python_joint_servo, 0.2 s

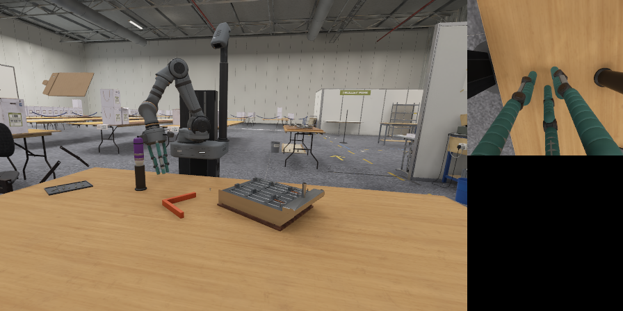R joints -39 92 15 138 9 44 -26, 353 -23 805, 8 25 -97, 81 55 21, 34. Torso joints 635. Base. Camera 1298 496 1086, -96 -18 -19, -19 98 2
arm.servo_j([-0.684, 1.605, 0.260, 2.407, 0.149, 0.767, -0.461])
arm.gripper.move(0.034)
torso.move(0.635)
base.move(0.000, 0.000, 0.000)

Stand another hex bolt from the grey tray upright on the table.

arm.servo_j([-0.692, 1.588, 0.224, 2.413, 0.014, 0.676, -0.187])
